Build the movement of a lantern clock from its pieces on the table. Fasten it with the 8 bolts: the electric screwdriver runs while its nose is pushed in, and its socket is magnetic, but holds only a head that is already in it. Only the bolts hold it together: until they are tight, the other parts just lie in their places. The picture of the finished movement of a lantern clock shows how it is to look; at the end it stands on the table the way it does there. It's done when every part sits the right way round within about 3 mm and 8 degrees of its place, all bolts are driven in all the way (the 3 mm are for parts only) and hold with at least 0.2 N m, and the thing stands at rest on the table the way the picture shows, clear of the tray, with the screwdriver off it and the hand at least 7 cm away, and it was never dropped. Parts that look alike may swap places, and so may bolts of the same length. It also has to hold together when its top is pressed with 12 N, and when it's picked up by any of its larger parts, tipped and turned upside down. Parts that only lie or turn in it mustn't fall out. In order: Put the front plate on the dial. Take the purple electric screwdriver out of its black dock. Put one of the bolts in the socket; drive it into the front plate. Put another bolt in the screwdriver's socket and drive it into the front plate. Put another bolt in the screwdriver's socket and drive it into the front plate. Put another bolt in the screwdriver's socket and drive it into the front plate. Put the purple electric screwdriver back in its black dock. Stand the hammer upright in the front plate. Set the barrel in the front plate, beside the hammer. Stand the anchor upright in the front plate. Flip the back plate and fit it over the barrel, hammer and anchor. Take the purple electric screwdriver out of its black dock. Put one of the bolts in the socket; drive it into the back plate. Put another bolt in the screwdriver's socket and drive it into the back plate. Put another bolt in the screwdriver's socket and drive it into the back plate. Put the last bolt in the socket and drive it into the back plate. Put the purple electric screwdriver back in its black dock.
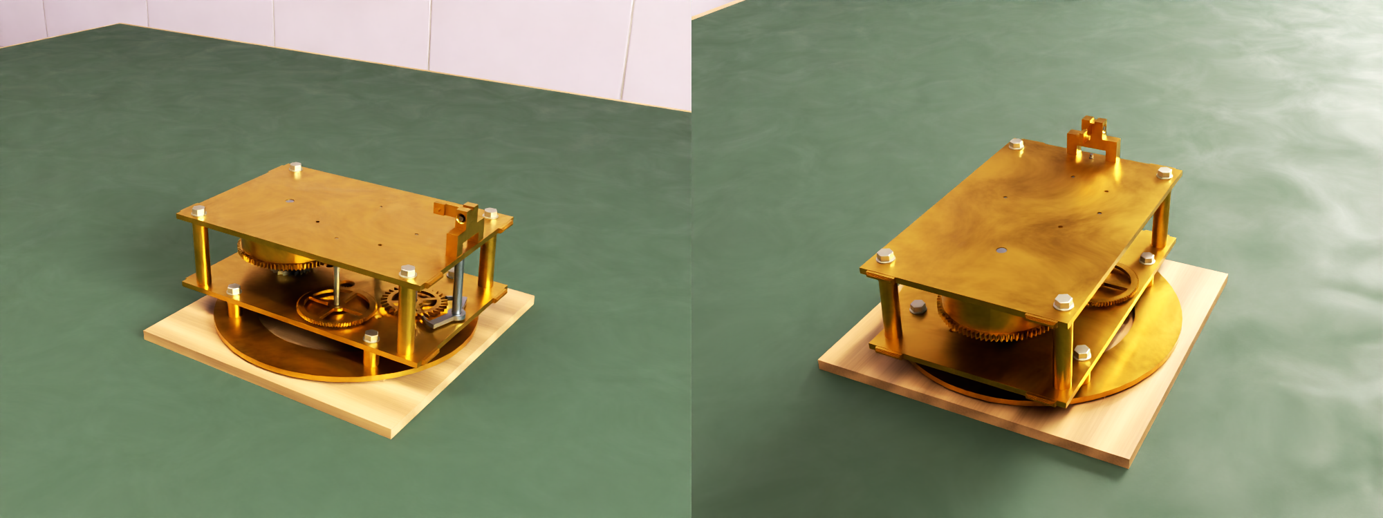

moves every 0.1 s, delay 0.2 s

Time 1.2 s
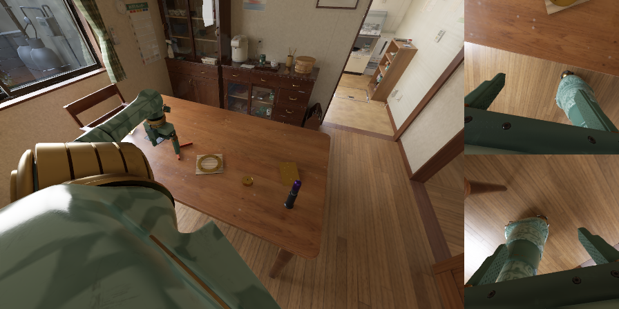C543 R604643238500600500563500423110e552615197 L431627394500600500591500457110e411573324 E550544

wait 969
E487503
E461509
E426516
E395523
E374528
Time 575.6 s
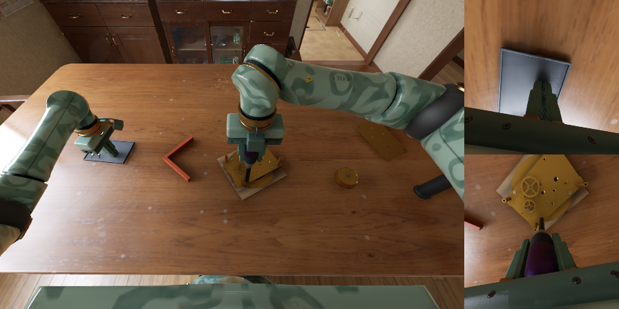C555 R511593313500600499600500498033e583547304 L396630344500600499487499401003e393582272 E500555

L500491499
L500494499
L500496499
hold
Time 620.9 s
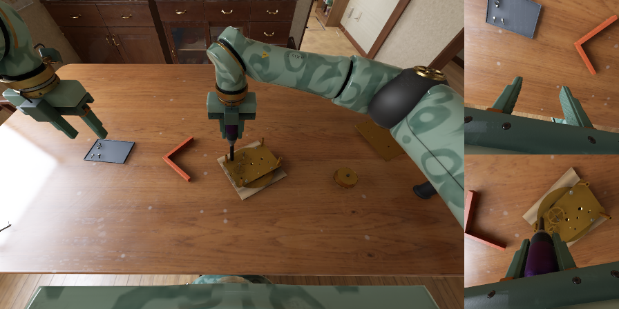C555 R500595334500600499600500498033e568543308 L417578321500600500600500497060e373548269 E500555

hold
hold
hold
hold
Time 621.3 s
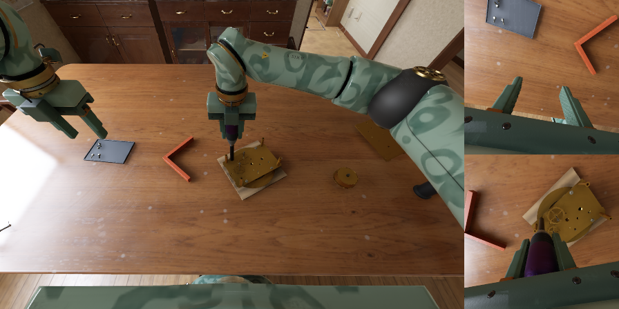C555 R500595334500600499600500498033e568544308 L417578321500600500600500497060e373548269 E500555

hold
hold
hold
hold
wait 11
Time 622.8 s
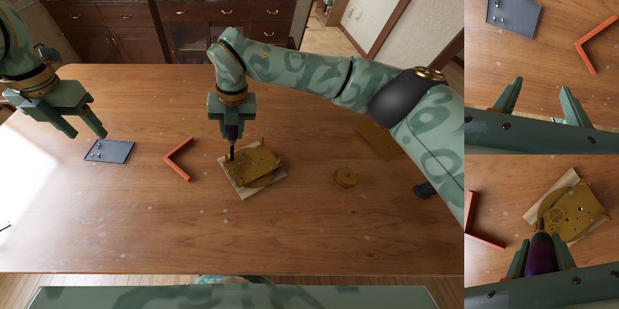C555 R500595334500600499600500498033e568544308 L417578321500600500600500497060e373548269 E500555

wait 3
R501501500
R501499500
R500496500
R500491499
R500484499
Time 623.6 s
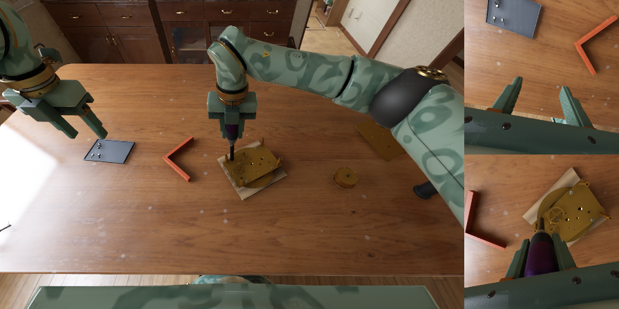C555 R500594334500600499600500498033e568543308 L417578321500600500600500497060e373548269 E500555

R502478499
R505476498
R509477497
R517482495
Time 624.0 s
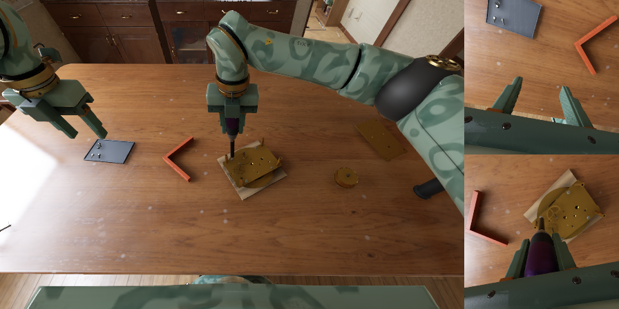C555 R500588334500600499600500498033e568540308 L417578321500600500600500497060e373548269 E500555

R524489494
R528495493
R530498492e529503493
R532499491
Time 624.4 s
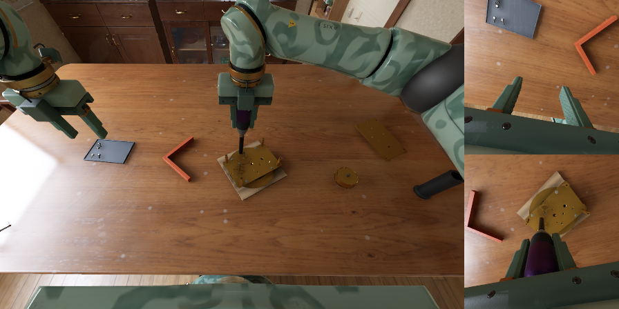C555 R510582331500600499600500498033e578535307 L417578321500600500600500497060e373548269 E500555

R533499490
R533498490
R531499492
R525503493
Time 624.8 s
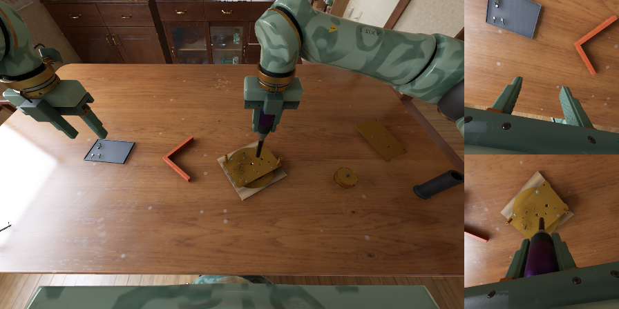C555 R522582328500600499600500498033e588536304 L417578321500600500600500497060e373548269 E500555

R519509494
R513515496
R508518498
R503516499
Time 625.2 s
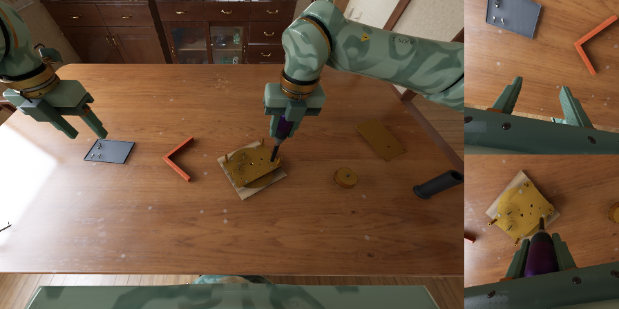C555 R531585325500600499600500498033e598537299 L417578321500600500600500497060e373548269 E500555

R500511500
hold
hold
hold
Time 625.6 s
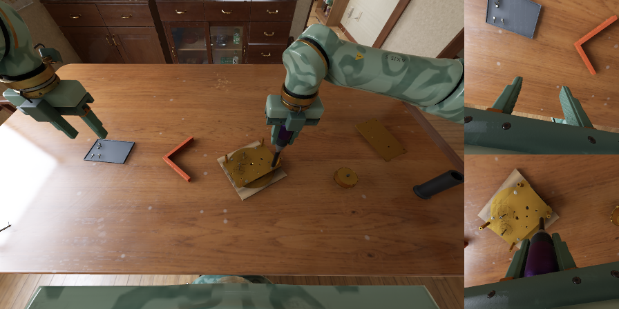C555 R533591325500600499600500498033e600540298 L417578321500600500600500497060e373548269 E500555

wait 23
R500499499
R500500499
R500502499
R500504499
R499504499e500507500
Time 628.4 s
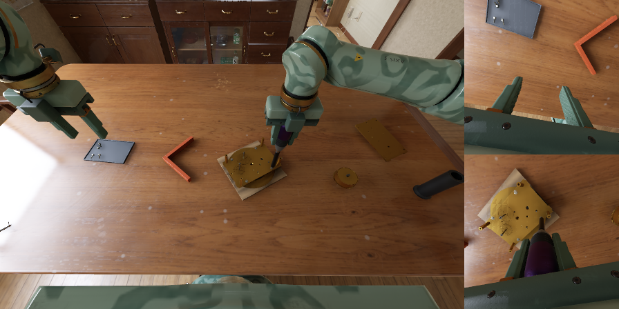C555 R533591325500600499600500498033e600541298 L417578321500600500600500497060e373548269 E500555

R499504499
R500503500
R500502500
R500502499
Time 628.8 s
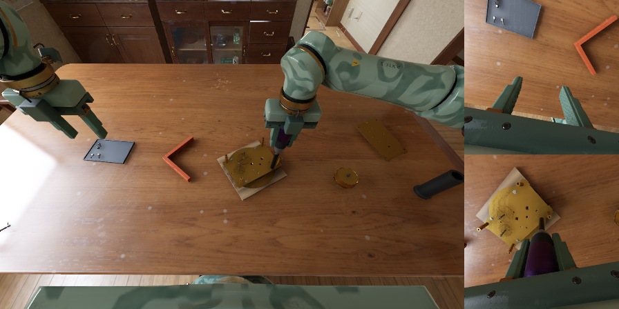C555 R532594325500600499600500498033e600543298 L417578321500600500600500497060e373548269 E500555

R500501499
R500503500
R500504500
R500504499
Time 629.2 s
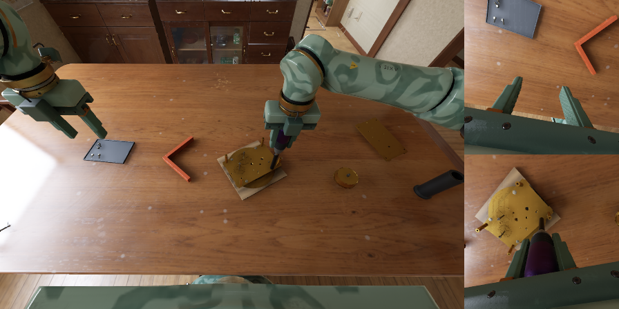C555 R532594325500600499600500498033e600543298 L417578321500600500600500497060e373548269 E500555

hold
R501503500
hold
hold
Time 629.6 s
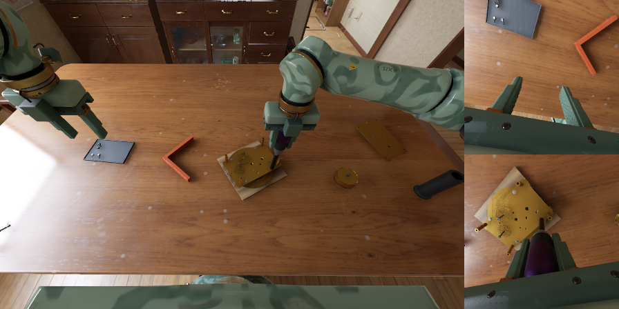C555 R532595325500600499600500498033e600544298 L417578321500600500600500497060e373548269 E500555

hold
hold
hold
hold
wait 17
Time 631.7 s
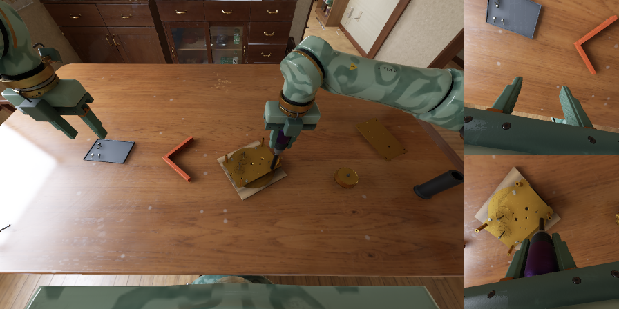C555 R532595325500600499600500498033e600544298 L417578321500600500600500497060e373548269 E500555

hold
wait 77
R500502499
R500501499
R500498500
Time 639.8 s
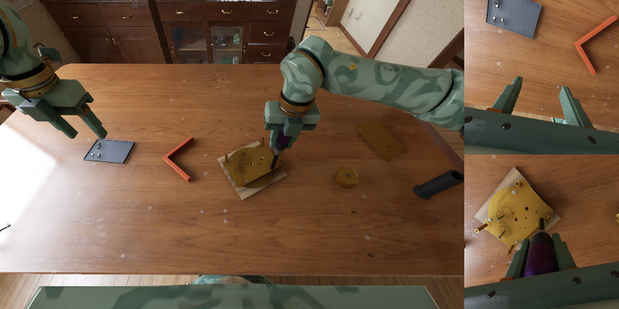C555 R532595325500600499600500498033e600544298 L417578321500600500600500497060e373548269 E500555

R500495500
R500490500
R500482499
R501476499
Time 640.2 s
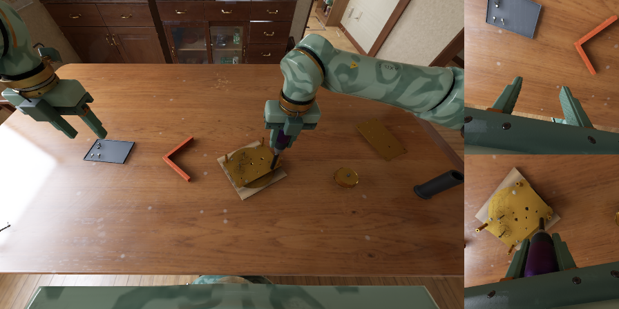C555 R532594325500600499600500498033e600543298 L417578321500600500600500497060e373548269 E500555

R502475499
R507477498500502500500
R515481497500505500500
R526486495500509500500
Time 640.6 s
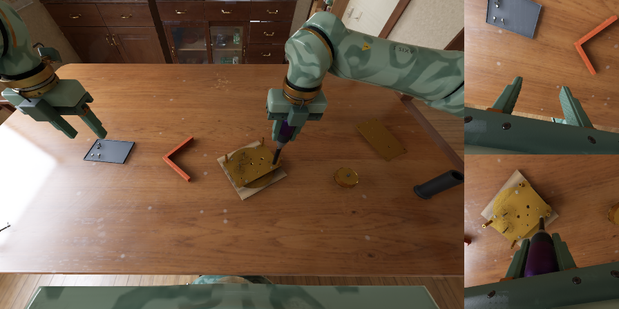C555 R533586325500600499600500498033e600538298 L417578321500600500600500497060e373548269 E500555

R536490494500512500500
R542493493500514500500
R545494493500515500500e531502472
R545494493500516500500
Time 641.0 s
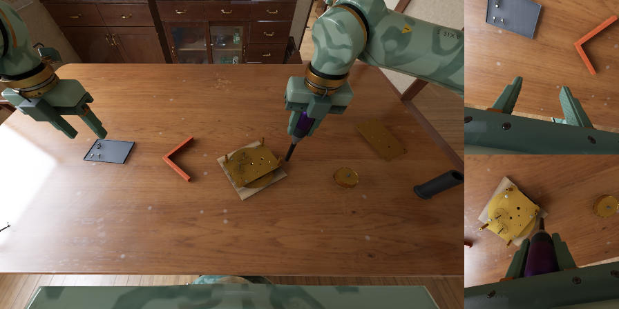C555 R545579323500600500599500484033e612534290 L417578321500600500600500497060e373548269 E500555

R544494492499515499500
R544494492499515499500
R545494492500515499500
R546494492500516500500
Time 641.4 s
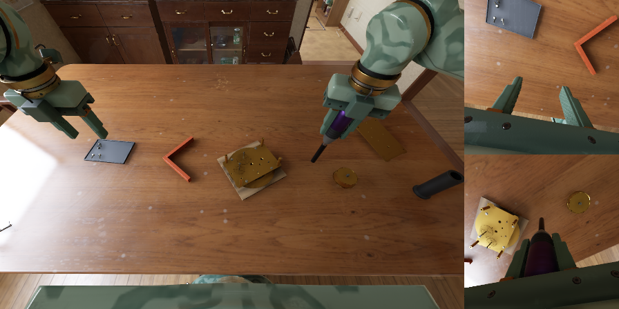C555 R561578321499600499594500465033e621535281 L417578321500600500600500497060e373549269 E500555

R547494492500516500500
R545494492500515500500
R542495493500515499500
R543495493500515499500
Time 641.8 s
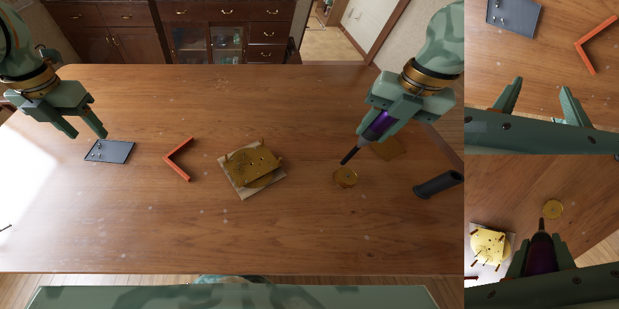C555 R583576318499600499581500442033e632534263 L417578321500600500600500497060e373549269 E500555

R545494493500515500500
R546493493500516500500
R546493492500516499500
R544493492500515499500
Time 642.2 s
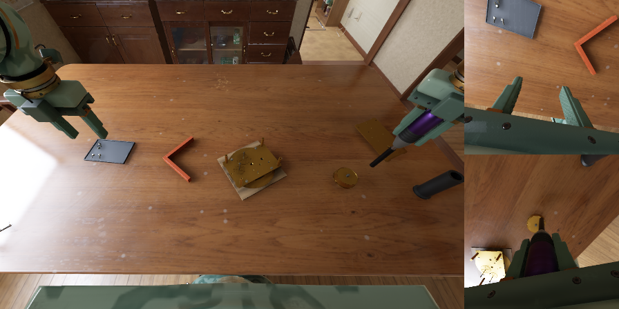C555 R601574315499600500567501425033e636533251 L417578321500600500600500497060e373549269 E500555

R542493493500514500500
R543494494500515500500
R544495493500515499500
R546494492500516499500
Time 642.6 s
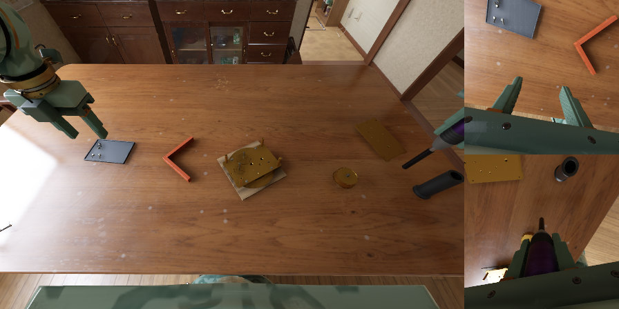C555 R620571312499600500549501413033e638533243 L417578321500600500600500497060e373549269 E500555

R546493492500516500500
R541494493500514500500
R535495494500511499500
R525496496500509499500
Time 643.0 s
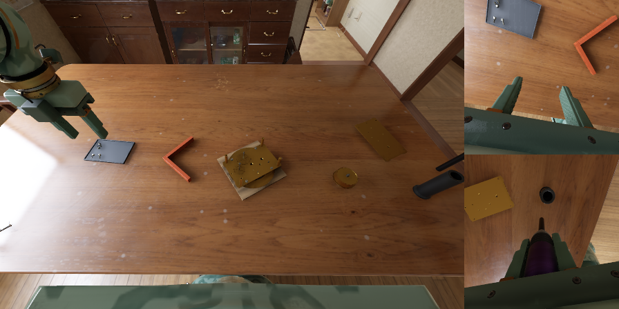C555 R637570310498600500530501404033e638533239 L417578321500600500600500497060e373549269 E500555

R516497498500506499500
R508498499
hold
R500498500500500500500
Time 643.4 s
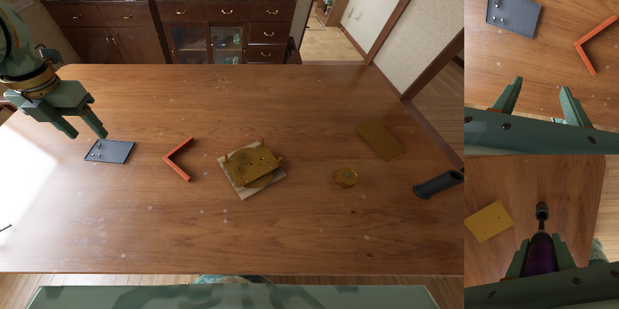C555 R648569308499600500516500401033e638533239 L417578321500600500600500497060e373549269 E500555

hold
hold
hold
hold
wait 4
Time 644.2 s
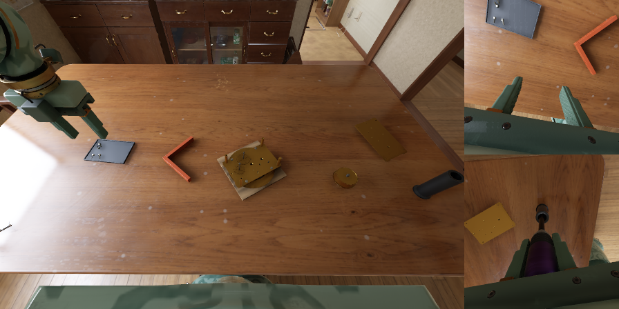C555 R649568308499600500516500401033e638533239 L417578321500600500600500497060e373549269 E500555

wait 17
R500499499
R499501499
R499504499
R499510499
R500517499
R500523498
R500527498
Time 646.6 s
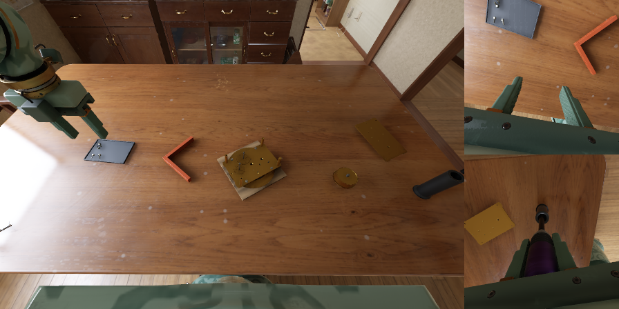C555 R649571308499600500516500401033e638533238 L417578321500600500600500497060e373549269 E500555

R500532498
R500535498
R500532499
R499527500
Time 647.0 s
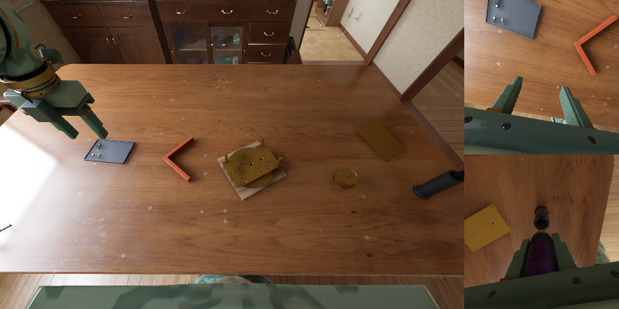C555 R649585308499600500516500401033e639534236 L417578321500600500600500497060e373549269 E500555

R498519500
R499513499
R500510499
R501509499
